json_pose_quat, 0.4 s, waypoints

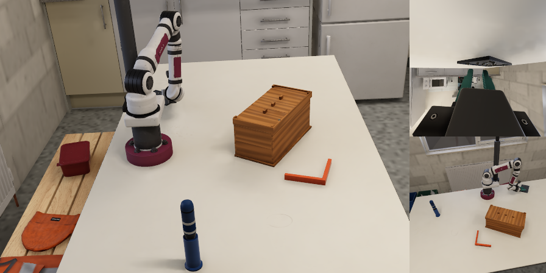R 22 446 34, -26 87 -42, -97 -24 9, 22. Camera 363 -1603 975, -8 87 -49, 100 5 -8
{"arm": {"position": [0.022, 0.446, 0.034], "rotation": [0.302, -0.650, 0.536, 0.447], "gripper": 0.022}}

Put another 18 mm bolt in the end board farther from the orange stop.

{"arm": {"position": [0.018, 0.447, 0.028], "rotation": [0.341, -0.631, 0.561, 0.414], "gripper": 0.008}}
